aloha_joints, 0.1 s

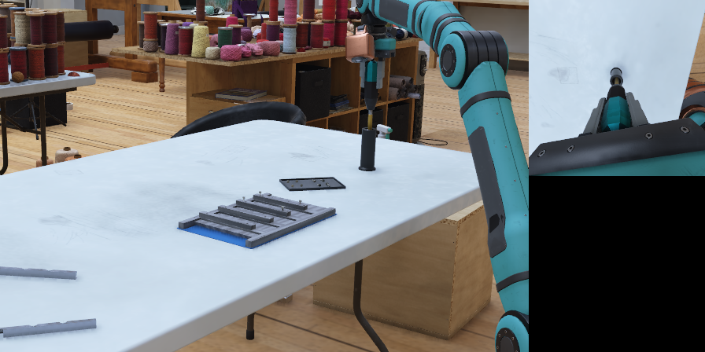R joints 40 30 55 0 95 -137, 731 -572 238, -2 0 -100, -99 -11 2, 33. Base. Camera -322 1526 572, 54 -81 -25, -83 -56 2
[0.706, 0.526, 0.952, -0.009, 1.664, -2.388, 0.30, 0.000, 0.000, 0.000]

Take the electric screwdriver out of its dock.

[0.702, 0.548, 0.820, -0.010, 1.774, -2.385, 0.21, 0.000, 0.000, 0.000]
